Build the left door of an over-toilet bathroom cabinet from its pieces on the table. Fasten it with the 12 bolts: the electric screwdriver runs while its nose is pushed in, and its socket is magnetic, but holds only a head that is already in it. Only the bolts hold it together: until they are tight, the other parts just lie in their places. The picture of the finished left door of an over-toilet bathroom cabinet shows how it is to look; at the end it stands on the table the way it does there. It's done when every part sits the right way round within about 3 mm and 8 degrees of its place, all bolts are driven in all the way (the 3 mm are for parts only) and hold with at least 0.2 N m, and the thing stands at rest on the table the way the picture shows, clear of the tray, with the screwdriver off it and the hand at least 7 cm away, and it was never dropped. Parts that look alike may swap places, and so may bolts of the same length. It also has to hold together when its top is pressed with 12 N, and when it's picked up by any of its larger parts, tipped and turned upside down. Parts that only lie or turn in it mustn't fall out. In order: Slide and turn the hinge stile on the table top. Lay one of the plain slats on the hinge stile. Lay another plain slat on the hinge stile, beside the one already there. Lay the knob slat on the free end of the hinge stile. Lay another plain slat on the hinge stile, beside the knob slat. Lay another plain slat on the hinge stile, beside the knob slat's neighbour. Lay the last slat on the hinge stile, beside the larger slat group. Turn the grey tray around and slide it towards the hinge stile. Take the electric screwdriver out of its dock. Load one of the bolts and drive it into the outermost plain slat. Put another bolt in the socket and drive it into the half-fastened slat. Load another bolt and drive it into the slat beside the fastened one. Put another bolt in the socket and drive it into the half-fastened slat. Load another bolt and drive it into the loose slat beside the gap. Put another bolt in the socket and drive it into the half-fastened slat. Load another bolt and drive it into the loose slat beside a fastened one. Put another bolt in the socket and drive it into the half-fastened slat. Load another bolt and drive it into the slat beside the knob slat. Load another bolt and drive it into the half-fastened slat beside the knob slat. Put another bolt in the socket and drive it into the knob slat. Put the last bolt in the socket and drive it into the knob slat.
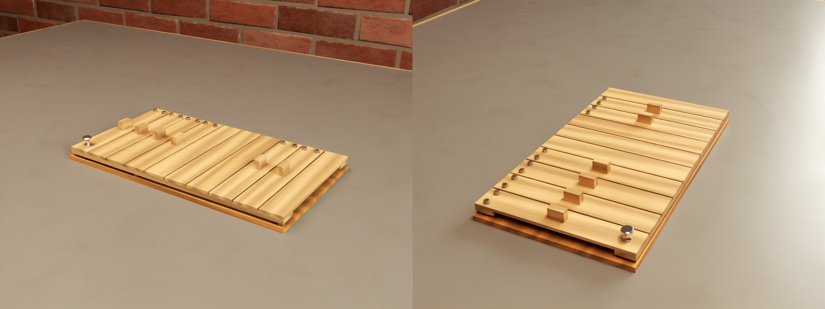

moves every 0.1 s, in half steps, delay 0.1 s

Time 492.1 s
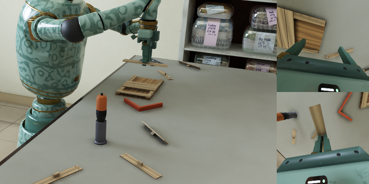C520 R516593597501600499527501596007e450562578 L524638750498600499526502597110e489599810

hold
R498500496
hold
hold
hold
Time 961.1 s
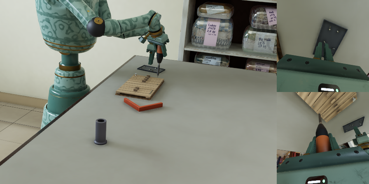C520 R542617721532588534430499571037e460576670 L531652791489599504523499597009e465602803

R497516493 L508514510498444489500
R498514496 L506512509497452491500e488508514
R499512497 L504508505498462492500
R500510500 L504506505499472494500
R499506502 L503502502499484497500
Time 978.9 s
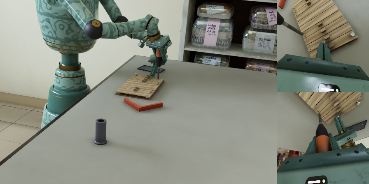C520 R539620722537586534427504568037e456579668 L532650738471575440444538574002e483592800

R442486548506482473500 L490474529507508512500
R437488552507480471500 L484486542509510515500
R438488555507478471500 L481492552512512518500
R437486557506478468500 L479498558514514519500
R435486556506478468500 L478502560514514519500
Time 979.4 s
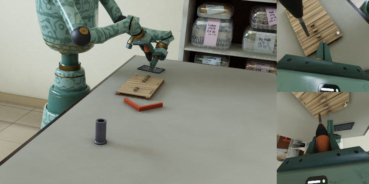C520 R525617734550574545420520556037e444586665 L528647748458575449447525581002e485592803

R433488554506480468500 L479502558514514519500
R429488554505480470500 L481500552514512519500
R428486556505478470500 L483498544511510517500
R428484558508478469500 L488498537508510513500
R438490555507480471500 L489498531508508510500
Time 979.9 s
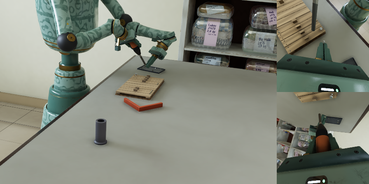C520 R507613749559555559419542542037e428593664 L523647761442572463453508588002e489589805

R454498549505484477500 L489498524506506509500
R479510539504488483500 L492498516506504506500
R506520523 L497498508
R515520510
hold
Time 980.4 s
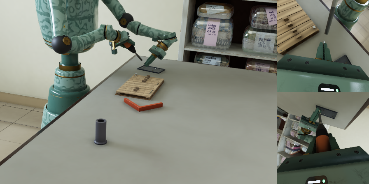C520 R501616759560543567423553535037e421597667 L522647766437571469456501590002e491588806

R500500500
hold
hold
hold
R500498500
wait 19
L497498501501500498509
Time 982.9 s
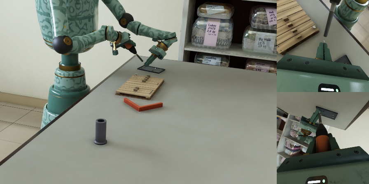C520 R502616759560544567423553535037e422597668 L522647766437571469456501590002e491588806

L497492501503500492500
L497488498506500487500e477524516
L495486497507500486500e481522526
L493488496506500487500
L492486495503500492500e491510518
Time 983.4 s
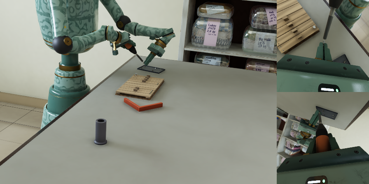C520 R502616759560544567423553535037e422597668 L521644766444578472457501590002e487592809

L489486495502500497500
L491486496e502502518
L490486493
L488486492e505498515
L487490491493502510500
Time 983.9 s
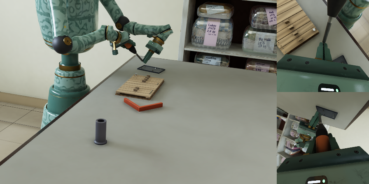C520 R501616759560543567423553535037e422597668 L519641765447581474457501590003e485594815

L488492492487500523500e528480509
L493494493488500526509
L497496493492500516500e521486504
hold
L498492496496498502500e505496510
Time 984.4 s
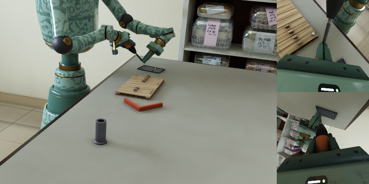C520 R501616759560544567422553535037e422597667 L517641764437571470457500591003e490590815

hold
L496494499
L496498499
L499502497
L502504497
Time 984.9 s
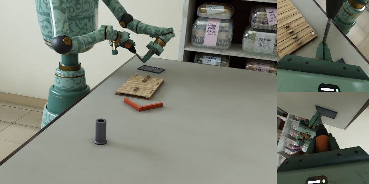C520 R501616759560543568422553535037e422597667 L517641764437571469457501590003e491590817

L503506499
L503504502
hold
hold
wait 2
L502502501
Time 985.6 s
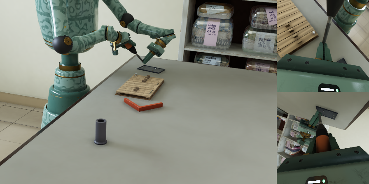C520 R502616759560543567422553535037e422597668 L518642764436570468456501590002e491589816

L508508503
L516514505501500498500
L517516506
L512514508
L505508503
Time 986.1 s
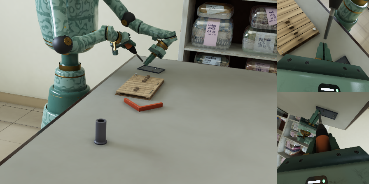C520 R502616759560544567423553535037e422597668 L521645766436570469457501590002e493587814

hold
hold
hold
hold
hold
hold
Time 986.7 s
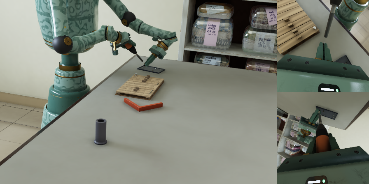C520 R502616759560544567423553535037e422597668 L522646766437571469457501590002e494587813

hold
L500498500500500500509
hold
hold
L497500501
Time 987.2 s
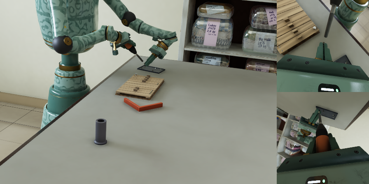C520 R502616759560544567423553535037e422597668 L522646766437571469457501590002e494587813

hold
hold
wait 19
L498498499
L495492497
L491486496
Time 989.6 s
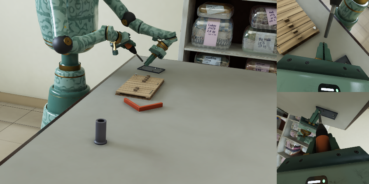C520 R502616759560544567423553535037e422597668 L521645765437571469457501590003e493587813

L489484495
L486486496
L488486497
L489486498
L489488495
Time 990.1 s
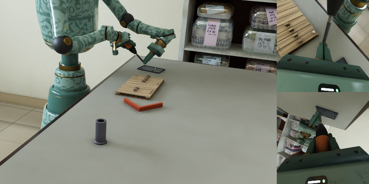C520 R501616760560543567423553535037e422597668 L519642765437571469457501590003e491590816

L488488492
L493488493
L494490494
L495492492
L495496492
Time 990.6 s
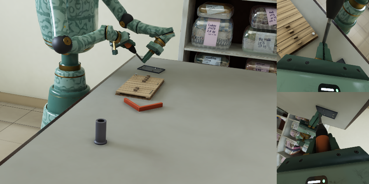C520 R501616759560543567423553535037e422597668 L517640764437572470457500590003e491590817

L497494493
L499494494
L498494496
L497496498
R498498499500500500500 L500500500500500500500
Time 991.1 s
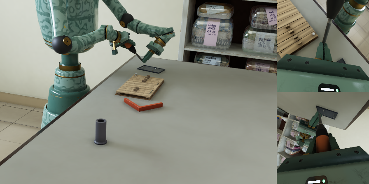C520 R501616759560543567423553535037e421597668 L517640764437572469457501590003e491590817

hold
hold
hold
hold
L498496499
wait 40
L497498498499500502515
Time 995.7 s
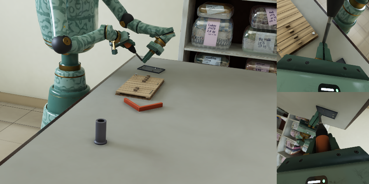C520 R501615759560543567423553535037e421597667 L518641764437572470457500590003e491590817

R498496499 L497498498499500502508
R495492497 L498498499
R491488496 L505494503
R491488496 L510488507
R484480495 L516480508501500498500
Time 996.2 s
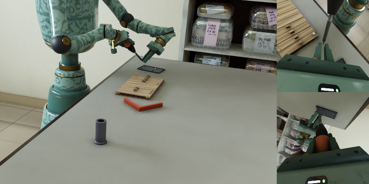C520 R500614758560544567423553535037e421597667 L518640764437571470457500590011e492589817

R484474487499500502500 L520478513502498497500
R504480476499506509500 L519486522507492493500e510492533
R531490468498512518500 L520498532512488486500
R554500461495518526500 L521506540515484481500
R567504456493520529500 L523510546516482479500
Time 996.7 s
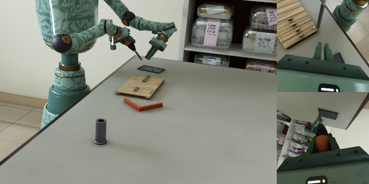C520 R502610752560550563420546539037e422595664 L524637770445578471451498587011e494588823

R572506449495522530500 L523514549519480479500
R571506446495522530500 L523518549519480479500
R568506447493522529500 L525522550520480477500
R567506448493520529500 L525524552520480477500
R567506448495520530500 L523528553520480477500e475514524
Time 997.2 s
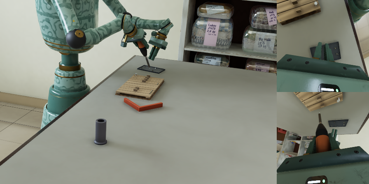C520 R523613737552572547419523555037e442587664 L532643784470593478434496575011e488591836

R569504449494522532500 L523530553520480477500
R568502451492522531500 L523532549520480477500
R564502453494520527500 L524532547520480477500
R551510459495518523500 L522532543516482479500
R538518467495514518500 L519528536514486483500
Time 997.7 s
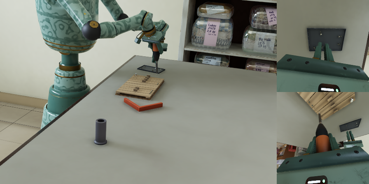C520 R540616725537586535427504568037e458578669 L539652797492599491421499561011e482594841

R519528482496508509500 L514522530512490486500
R504530493498504503500 L509514523508492491500
R496520499 L504506512503496495500
hold
hold
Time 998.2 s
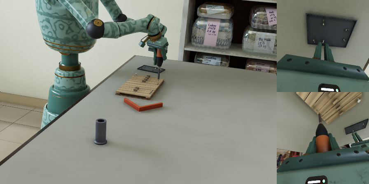C520 R542622722534588532430502571037e460578672 L541655802500600497417502556011e481594843

hold
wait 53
R500498500 L500502500504498498500
R502500501 L500504500508498495500
R503500502 L498506499512498493500
R503502502 L497506498514498493500
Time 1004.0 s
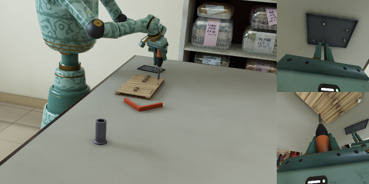C520 R543622722534588532430502571037e460578672 L542656802502600500417501555011e481595841

R502502501 L497508498514498493500
R502502501 L498506499513498494500
L498506499510498495500
L498504499508498495500
L498506499
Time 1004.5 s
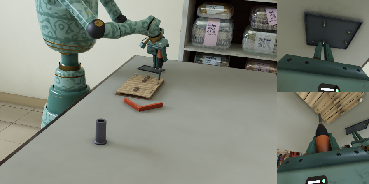C520 R543623723534588532430502571037e460578673 L541658802507599512416500554011e480596839

L499506502
L501504503
L502504501
L500504500
L497504501
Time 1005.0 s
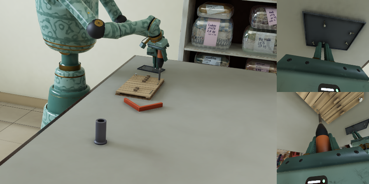C520 R543623723534588532430502571037e460578673 L542660802508599513415500553011e480596838

L496506499
L497506501
L500498500
hold
hold
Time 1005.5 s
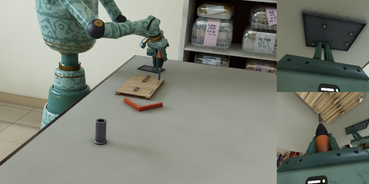C520 R543623723534588532430502571037e460578673 L542660802508599513416500553011e480596838

L497500501
hold
hold
L498498499500500500497
hold
